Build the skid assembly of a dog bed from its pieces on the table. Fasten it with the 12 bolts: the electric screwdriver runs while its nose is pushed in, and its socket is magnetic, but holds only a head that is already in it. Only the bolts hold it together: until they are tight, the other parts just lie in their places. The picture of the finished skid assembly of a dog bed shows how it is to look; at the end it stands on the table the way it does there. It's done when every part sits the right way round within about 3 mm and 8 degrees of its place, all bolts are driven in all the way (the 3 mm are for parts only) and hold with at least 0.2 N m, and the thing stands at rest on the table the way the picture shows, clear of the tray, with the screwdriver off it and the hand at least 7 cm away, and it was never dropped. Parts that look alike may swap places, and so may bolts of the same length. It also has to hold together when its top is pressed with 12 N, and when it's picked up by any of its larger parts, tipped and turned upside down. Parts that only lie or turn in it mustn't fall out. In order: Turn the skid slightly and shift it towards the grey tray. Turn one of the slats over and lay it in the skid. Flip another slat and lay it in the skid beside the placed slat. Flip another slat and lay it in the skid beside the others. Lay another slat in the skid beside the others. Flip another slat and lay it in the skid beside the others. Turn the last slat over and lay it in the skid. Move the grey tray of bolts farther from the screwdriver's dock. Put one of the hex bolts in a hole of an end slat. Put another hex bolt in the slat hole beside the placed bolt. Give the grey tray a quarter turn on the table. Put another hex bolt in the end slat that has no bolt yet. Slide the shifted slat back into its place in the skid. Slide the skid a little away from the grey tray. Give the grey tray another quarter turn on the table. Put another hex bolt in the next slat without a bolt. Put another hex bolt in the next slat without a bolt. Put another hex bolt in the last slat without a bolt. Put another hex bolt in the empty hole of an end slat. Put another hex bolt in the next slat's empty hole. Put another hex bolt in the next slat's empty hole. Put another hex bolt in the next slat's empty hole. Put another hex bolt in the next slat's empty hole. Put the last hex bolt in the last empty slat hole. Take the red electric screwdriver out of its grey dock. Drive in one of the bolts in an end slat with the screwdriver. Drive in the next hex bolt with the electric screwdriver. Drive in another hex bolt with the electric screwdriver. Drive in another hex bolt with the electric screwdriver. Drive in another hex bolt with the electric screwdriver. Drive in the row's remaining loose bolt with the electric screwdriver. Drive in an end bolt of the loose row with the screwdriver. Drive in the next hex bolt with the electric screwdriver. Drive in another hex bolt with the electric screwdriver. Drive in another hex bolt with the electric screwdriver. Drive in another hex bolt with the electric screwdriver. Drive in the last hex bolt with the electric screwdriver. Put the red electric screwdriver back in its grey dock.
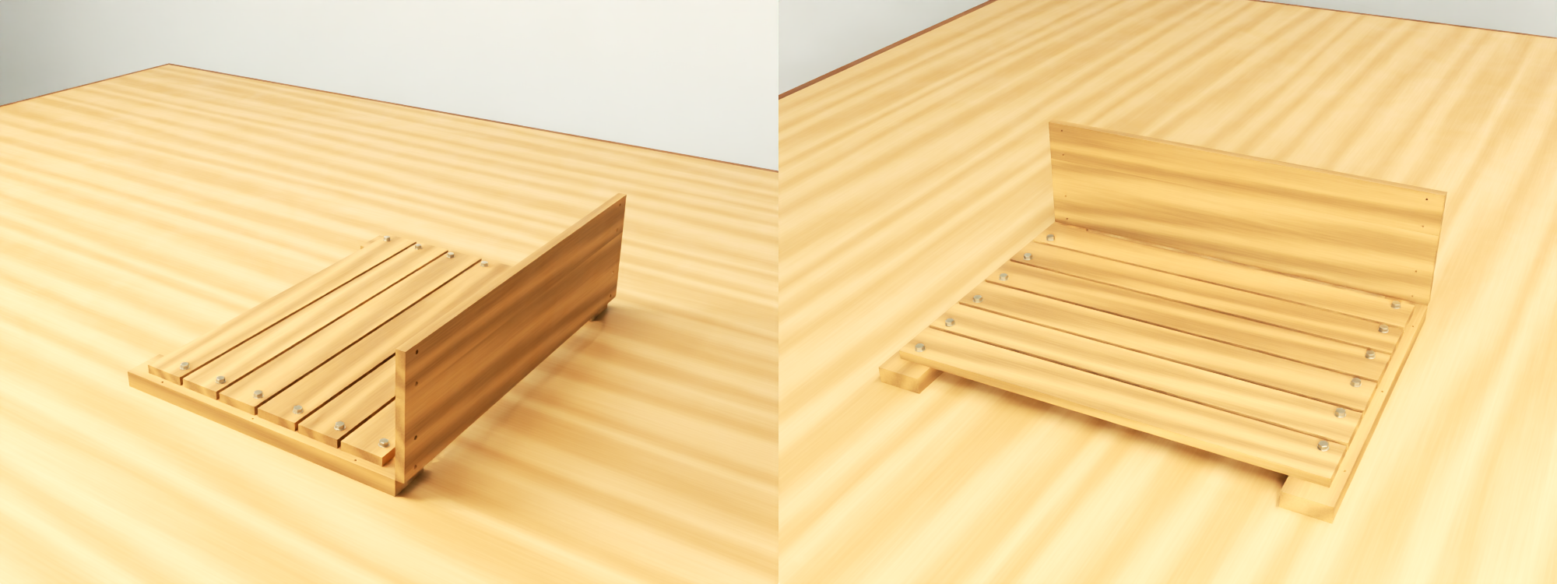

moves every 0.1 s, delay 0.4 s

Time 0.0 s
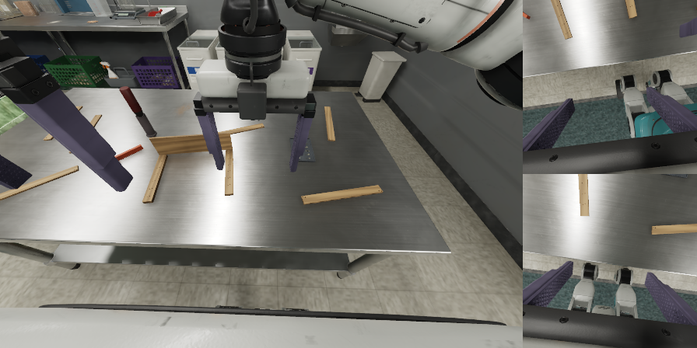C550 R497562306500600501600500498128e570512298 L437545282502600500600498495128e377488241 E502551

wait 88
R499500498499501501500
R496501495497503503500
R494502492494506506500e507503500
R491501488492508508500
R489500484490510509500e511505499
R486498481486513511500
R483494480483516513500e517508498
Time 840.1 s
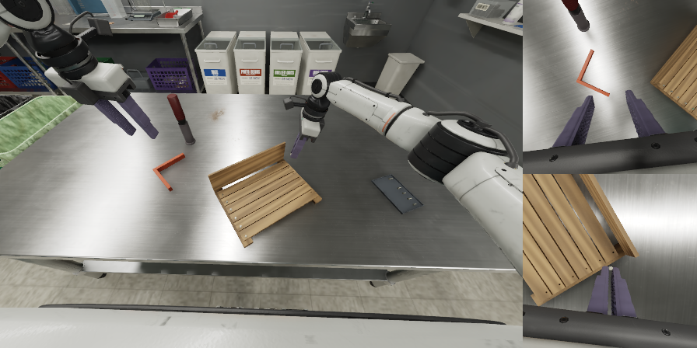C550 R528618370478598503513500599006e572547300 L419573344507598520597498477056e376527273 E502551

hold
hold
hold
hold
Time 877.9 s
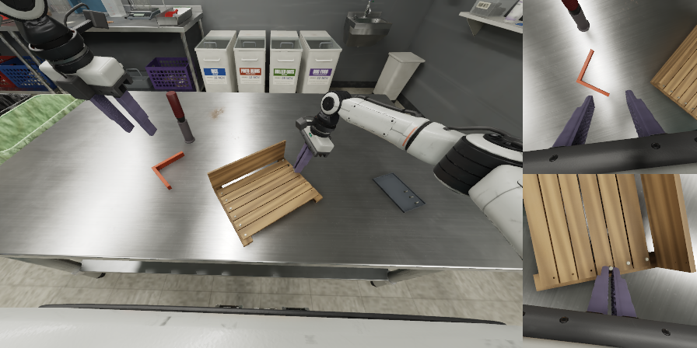C550 R534625358475597495478499597006e586549296 L420570344507598520597498477056e376525273 E502551

hold
hold
R499502499
R499500499
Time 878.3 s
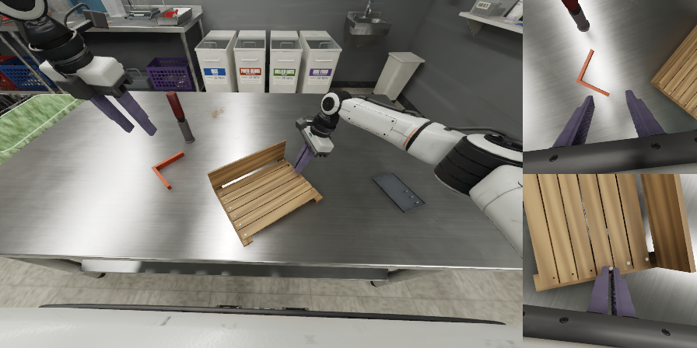C550 R534625358474597495478499597006e586549296 L420570344507598520597498477056e376525273 E502551

R499498499
R499496500
hold
hold
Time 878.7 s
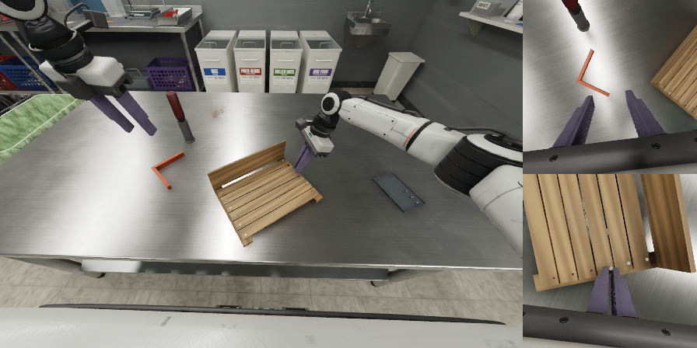C550 R534625358475597495478499597006e586549296 L419570344507598520597498477056e376525273 E502551

hold
hold
hold
hold
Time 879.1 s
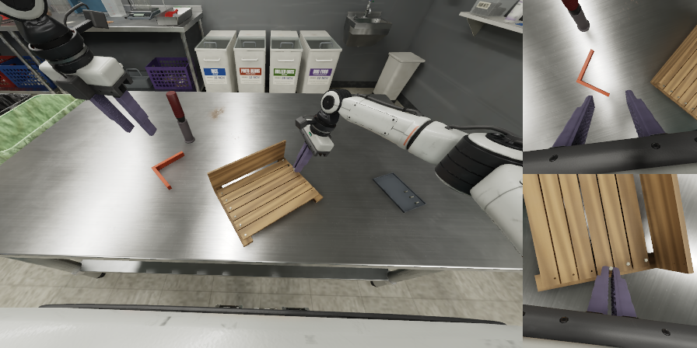C550 R534624358475597495478499597006e586549296 L420570344507598520597498477056e376525273 E502551

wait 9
R500501499
R500503499
R500503500
R500502501
R499501501
R498500500
R498500499
R498500498
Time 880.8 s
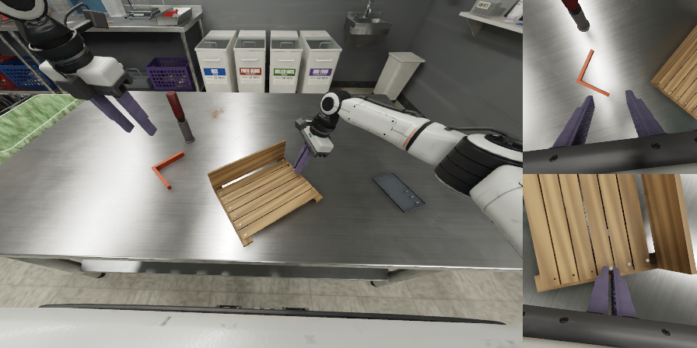C550 R534625357475597495478499597006e586549296 L420570344507598520597498477056e376525273 E502551

R499500498
R500500498
hold
R501501499
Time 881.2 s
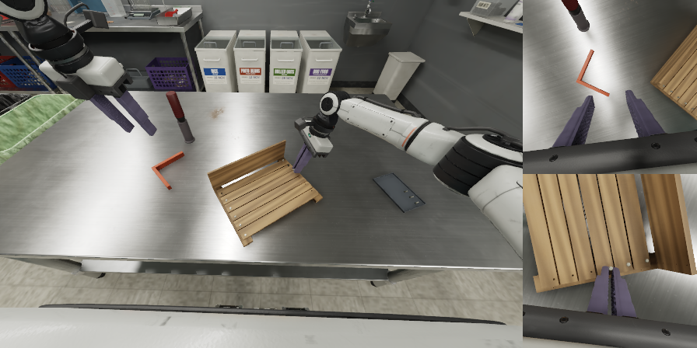C550 R533625358475597495478499597006e586549296 L419570344507598520597498477056e376525273 E502551

R502501500
R502502501
R501502502
R500502502
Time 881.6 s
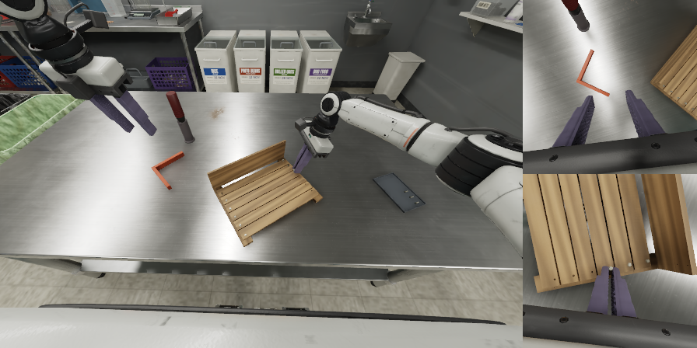C550 R534625357475597495478499597006e586549295 L420570344507598520597498477056e376525273 E502551

R499502501
R499502499
hold
R500500499
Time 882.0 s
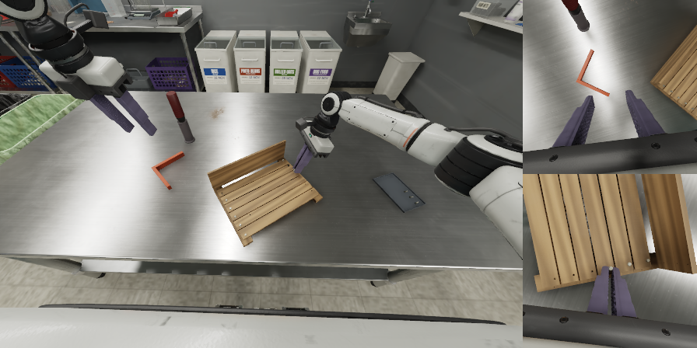C550 R534625358474596495477499597006e586550296 L420570344507598520597498477056e376525273 E502551

hold
hold
hold
hold
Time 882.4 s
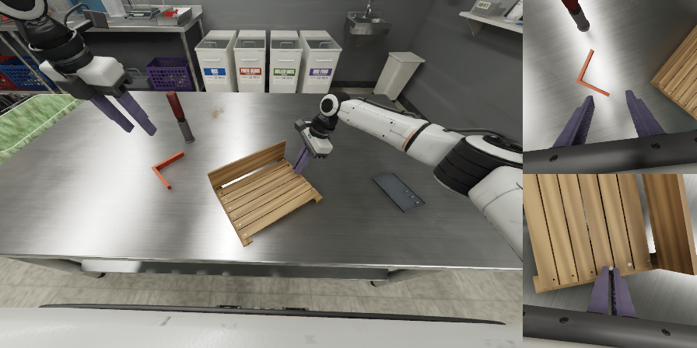C550 R534626357475597495478499597006e586550295 L419570344507598520597498477056e376525273 E502551

hold
R500500500500500500514
R500500500500500500505
hold
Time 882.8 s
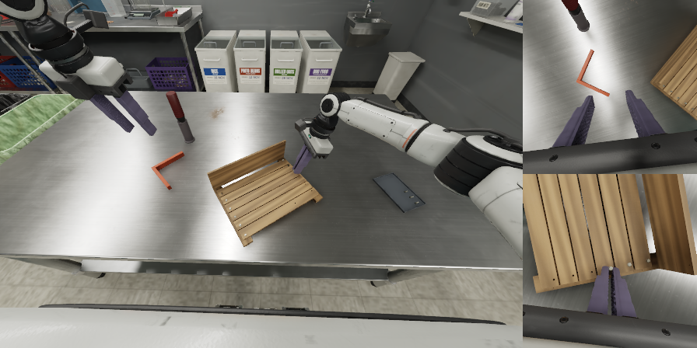C550 R534626357475597495478499597006e586550295 L420570344507598520597498477056e376525273 E502551

hold
hold
hold
hold
